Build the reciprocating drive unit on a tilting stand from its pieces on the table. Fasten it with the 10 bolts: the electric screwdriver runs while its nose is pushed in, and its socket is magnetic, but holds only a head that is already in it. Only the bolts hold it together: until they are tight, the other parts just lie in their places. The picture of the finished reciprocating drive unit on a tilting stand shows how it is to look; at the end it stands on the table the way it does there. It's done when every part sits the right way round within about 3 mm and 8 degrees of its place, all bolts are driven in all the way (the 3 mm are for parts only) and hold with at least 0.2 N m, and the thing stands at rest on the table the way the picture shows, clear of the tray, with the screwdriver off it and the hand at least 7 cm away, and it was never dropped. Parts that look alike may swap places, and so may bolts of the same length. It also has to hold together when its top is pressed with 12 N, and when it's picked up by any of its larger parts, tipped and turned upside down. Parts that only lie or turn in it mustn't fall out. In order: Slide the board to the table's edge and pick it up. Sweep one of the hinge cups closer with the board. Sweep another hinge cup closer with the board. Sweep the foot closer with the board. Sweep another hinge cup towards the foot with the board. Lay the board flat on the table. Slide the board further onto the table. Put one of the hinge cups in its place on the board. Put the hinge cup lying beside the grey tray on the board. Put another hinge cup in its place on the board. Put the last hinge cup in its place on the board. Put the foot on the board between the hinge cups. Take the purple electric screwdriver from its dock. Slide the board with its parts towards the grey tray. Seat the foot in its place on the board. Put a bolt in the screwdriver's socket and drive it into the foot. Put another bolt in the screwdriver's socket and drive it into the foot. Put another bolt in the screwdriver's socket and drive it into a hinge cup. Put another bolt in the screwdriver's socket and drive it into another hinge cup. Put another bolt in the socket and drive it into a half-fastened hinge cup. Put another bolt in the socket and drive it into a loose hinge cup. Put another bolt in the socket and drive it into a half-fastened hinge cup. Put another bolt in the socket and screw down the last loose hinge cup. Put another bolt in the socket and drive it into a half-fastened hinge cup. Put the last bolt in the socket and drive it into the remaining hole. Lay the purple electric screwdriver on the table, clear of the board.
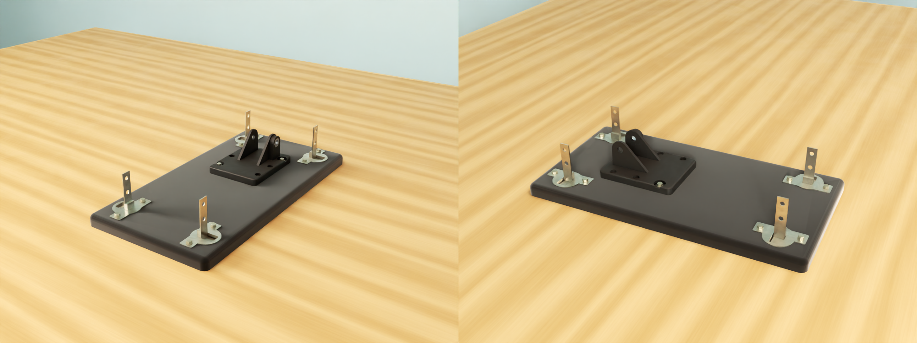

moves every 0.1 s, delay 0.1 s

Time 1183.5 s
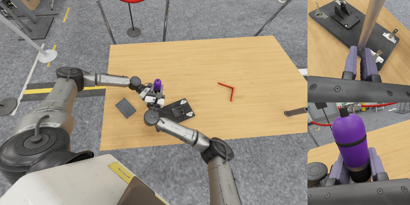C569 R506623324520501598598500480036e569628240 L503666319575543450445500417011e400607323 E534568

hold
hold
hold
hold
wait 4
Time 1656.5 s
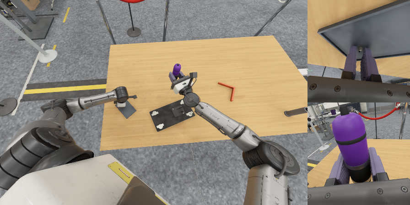C569 R527618341457498590590500543036e597601236 L437687318466594495518501402012e378627289 E534568

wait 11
L500499500
L500497500
L500493501
L500489501
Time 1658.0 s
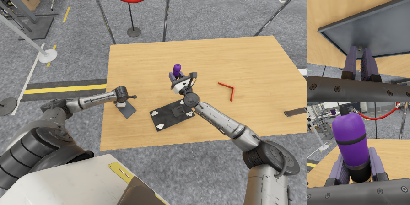C569 R527618341457498590590500543036e597601236 L437686318466594494518500402012e378627290 E534568

L500485501500500500503
L500483500500500499500
L499485500501500496500
L497490500502500492500
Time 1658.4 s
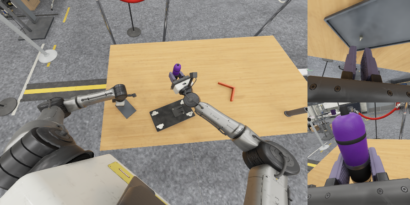C569 R527617341457498590590500543036e597601236 L437679318469595495518501402015e375624290 E534568

L495498499502501490495
L495506499502501489500
L497512500501500491500e490500485
L499515500500500495505e499514481
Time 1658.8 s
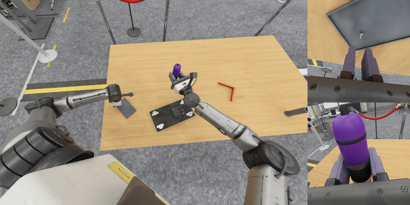C569 R527618341457498590590500543036e597601236 L435679318482598498517501401015e369619288 E534568

L500515500e504518483
L500510500501500500500e505514488
L500505501
hold
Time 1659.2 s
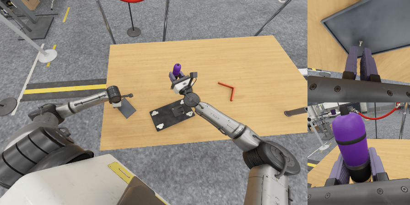C569 R527617341457498590590500543036e597601237 L435684318485599498517501401010e370625281 E534568

hold
L500500500
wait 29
L500501500500499500500
L499504500500497500500
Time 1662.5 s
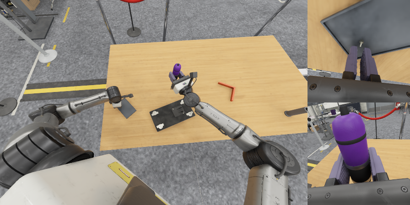C569 R527617341457498590590500543036e597601237 L435685318485599498517501401010e370626281 E534568

L499505499e503506494
L500505500e504509492
L501505500e505509492
L501504501e505509492
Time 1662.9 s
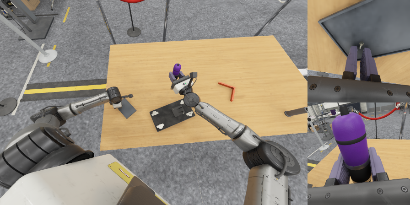C569 R527617341457498590590500543036e597601236 L434687318485599498520501402010e372629278 E534568

L500503501
L500503501
L500500500
hold
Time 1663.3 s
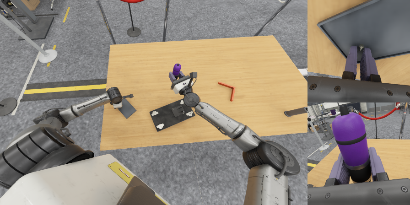C569 R527617341457498590590500543036e597601236 L435688318485599498519501402011e372630276 E534568

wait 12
L500500501500500500490
hold
hold
hold
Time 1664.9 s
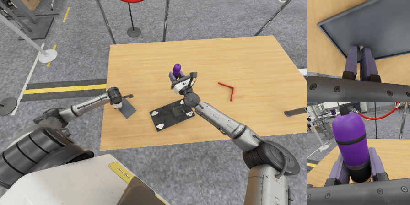C569 R527617341457498590590500543036e597601236 L435688318485599498519501402009e372630276 E534568

hold
hold
hold
hold
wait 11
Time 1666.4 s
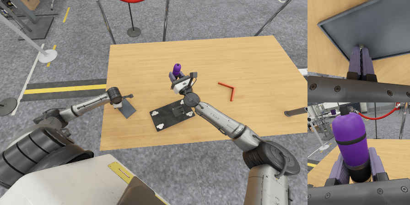C569 R527617341457498590590500543036e597601236 L435688318485599498519501402002e372630276 E534568

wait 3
L500499500
L500497500
L500493500
L500486500
L504481500498501499500
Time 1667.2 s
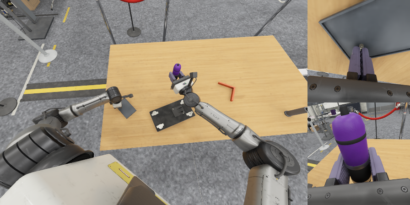C569 R527617341457498590590500543036e597601236 L435684318485599498519501402002e371629277 E534568

L510479502496503497500
L520481507493506494500
L532487511489510491500
L542492513487513487500
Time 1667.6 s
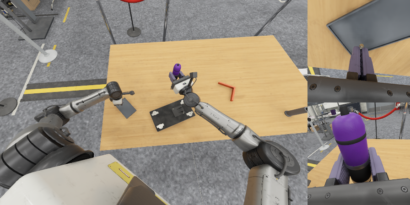C569 R527617341457498590590500543036e597601237 L443677320492599488510489401002e376631283 E534568

L547494515485515485500
L549495515485516483500
L550495513486516481500e536507526
L550494513487515480500e534501527
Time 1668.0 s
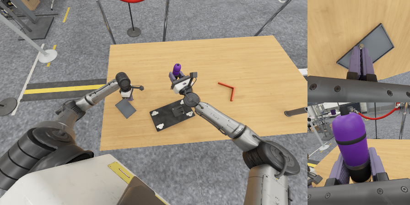C569 R527617341457498590590500543036e597601237 L464674326511593466482468407002e392636293 E534568

L549494515488514479500
L549494515489514478500
L549496513490513478500
L548496514491512477500
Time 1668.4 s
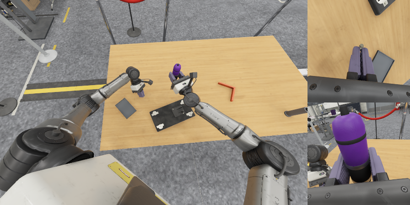C569 R527618341457498590590500543036e597601236 L485672332529579446452464420002e411639301 E534568

L548495515492511476500
L548495516492510475500
L549495515493509475500
L549494514494507475500
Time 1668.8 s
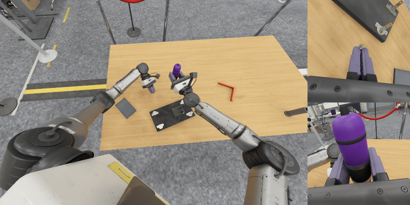C569 R527618341457498590590500543036e597601236 L505670338545557431429477434002e433638307 E534568

L547494513495506476500
L542494509496505479500
L535494503498503484500
L526495496499502491500
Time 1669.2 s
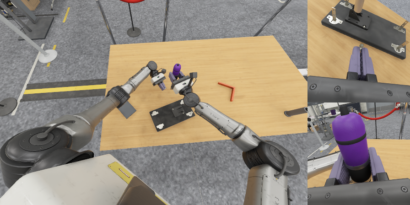C569 R527617341457498590590499543036e597601236 L522667342554538424420495440002e451632311 E534568

L517496490499501496500
L511497489
L506498492
L503498496
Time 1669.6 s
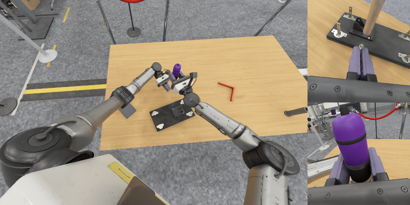C569 R527618341457498590590500543036e597601236 L529666338555534423419499442002e457632309 E534568

L501499499
hold
hold
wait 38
R500502500
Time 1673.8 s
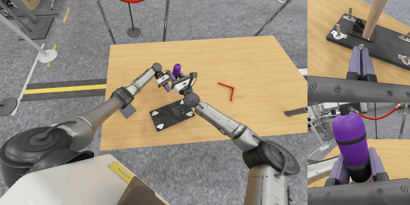C569 R527618341457498590590500543036e597601236 L529666338555534423419499441002e457632309 E534568

R501504501
R500505501
R500504501
R500504502
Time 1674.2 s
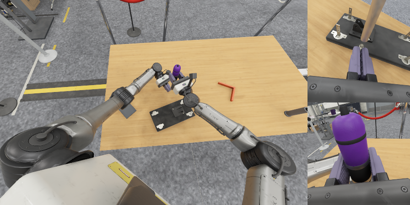C569 R527620341457498590590499543036e597603236 L529666338555534423419499441002e457632309 E534568

R500504502
R500504501
R500503501 L500499500
R500502501
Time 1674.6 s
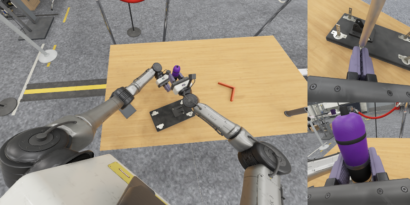C569 R528622341457498590590500543036e596605236 L529666338555534423419499441002e457632309 E534568

R500501500
R501502500
R501503500
R500499500
